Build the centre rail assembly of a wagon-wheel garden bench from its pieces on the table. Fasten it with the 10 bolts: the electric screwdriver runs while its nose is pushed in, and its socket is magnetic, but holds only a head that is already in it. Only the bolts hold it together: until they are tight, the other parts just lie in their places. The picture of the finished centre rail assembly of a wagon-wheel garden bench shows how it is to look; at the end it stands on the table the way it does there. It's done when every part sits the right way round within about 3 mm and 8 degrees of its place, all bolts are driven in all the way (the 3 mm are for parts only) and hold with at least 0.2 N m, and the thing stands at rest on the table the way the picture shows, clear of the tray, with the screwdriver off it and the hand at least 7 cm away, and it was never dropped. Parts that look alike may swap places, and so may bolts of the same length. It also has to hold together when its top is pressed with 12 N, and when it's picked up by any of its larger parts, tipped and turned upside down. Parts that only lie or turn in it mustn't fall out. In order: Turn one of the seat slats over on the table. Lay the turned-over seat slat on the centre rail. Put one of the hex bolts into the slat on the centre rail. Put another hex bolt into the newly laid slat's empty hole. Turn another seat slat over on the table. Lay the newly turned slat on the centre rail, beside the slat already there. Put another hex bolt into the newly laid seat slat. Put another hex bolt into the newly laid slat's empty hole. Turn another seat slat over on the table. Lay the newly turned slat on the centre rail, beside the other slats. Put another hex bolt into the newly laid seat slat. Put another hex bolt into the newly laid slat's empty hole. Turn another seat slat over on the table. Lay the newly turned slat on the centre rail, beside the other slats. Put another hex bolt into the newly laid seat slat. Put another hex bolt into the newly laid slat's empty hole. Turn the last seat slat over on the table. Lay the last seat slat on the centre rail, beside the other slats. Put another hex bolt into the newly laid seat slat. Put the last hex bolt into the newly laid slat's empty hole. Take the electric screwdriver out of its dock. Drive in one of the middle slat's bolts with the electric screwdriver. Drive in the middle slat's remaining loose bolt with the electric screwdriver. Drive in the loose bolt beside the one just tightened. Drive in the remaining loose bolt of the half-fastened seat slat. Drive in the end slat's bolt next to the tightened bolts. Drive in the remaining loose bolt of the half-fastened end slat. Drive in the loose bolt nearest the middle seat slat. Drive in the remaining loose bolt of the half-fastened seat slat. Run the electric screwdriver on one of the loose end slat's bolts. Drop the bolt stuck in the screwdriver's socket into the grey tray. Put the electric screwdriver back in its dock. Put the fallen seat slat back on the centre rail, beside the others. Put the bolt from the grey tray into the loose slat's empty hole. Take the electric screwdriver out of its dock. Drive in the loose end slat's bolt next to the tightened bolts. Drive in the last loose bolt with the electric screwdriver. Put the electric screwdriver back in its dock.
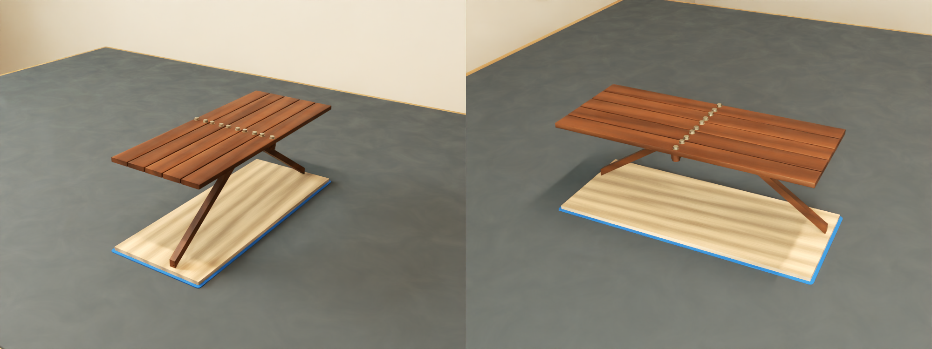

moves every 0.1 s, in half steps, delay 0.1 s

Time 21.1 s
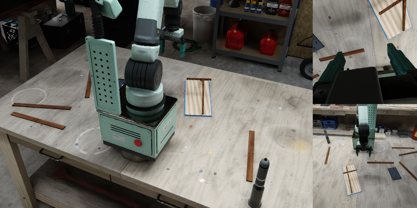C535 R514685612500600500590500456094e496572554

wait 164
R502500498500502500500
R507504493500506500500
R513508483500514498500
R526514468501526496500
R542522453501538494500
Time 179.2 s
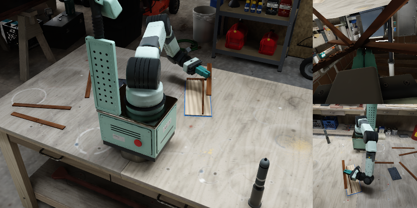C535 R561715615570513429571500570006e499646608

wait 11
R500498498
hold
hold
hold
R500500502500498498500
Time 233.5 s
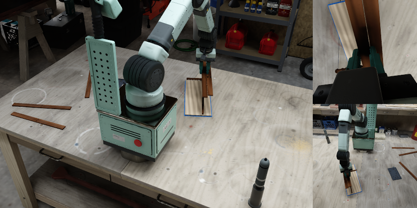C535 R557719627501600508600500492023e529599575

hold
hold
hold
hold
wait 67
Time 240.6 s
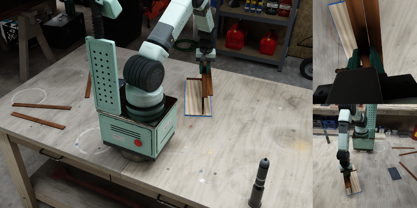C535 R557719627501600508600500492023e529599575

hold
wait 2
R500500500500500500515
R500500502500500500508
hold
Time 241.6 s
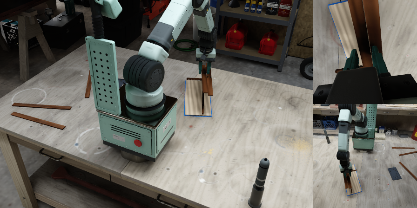C535 R557719627501600508600500492031e529599575

R488474502504496499500
R473464507508492498500
R448470516514484497500
R417486525521476494500
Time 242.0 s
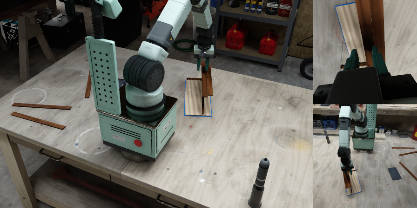C535 R551712629501599514600499498031e526594572

R400500528527470495500
R392504532530468496500
R393508527528466497500
R393512525522466498500
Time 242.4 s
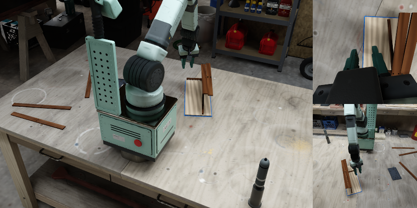C535 R533713634500595531598494517031e522590570

R390514522516464501500
R389516518512464500479
R387520516506462499500
R387524516502462498500
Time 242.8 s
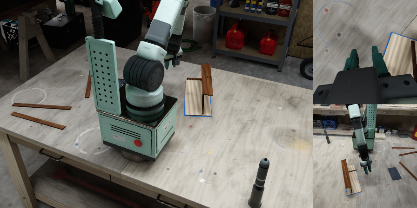C535 R510716638492591540591490541031e519591573

R389526514495462495500
R388524510492462491500
R391524507490462490500
R389526506488460490500
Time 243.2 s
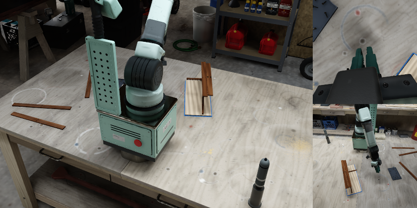C535 R487721641486593534576488564010e507594582

R389526506487458488500
R395528506487458486500
R396528510487456486500
R400532510485452485500
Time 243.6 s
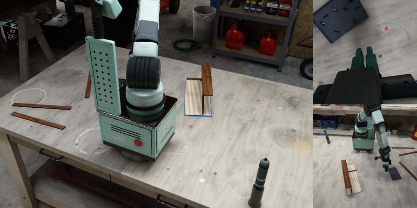C535 R464727642486597520552490585010e490599590

R402532507487450484500
R399534504487448484500
R403534505488450482500
R408532508490450482500
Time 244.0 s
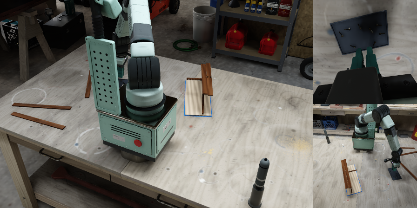C535 R441734643494600505513496599010e472612597

R420534508493458485500
R442536505496468489500
R468532502496482493500
R486524501499492496500
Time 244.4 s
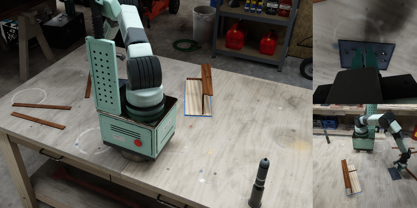C535 R429741644502600501489500599010e462621599

R498516502
hold
hold
hold
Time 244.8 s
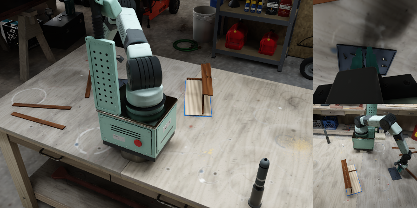C535 R428743645503600501488500599010e460625600

hold
hold
hold
hold
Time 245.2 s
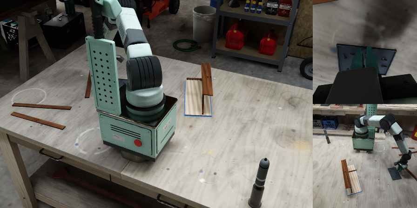C535 R428743645503600501488500599010e460625600

hold
hold
hold
hold
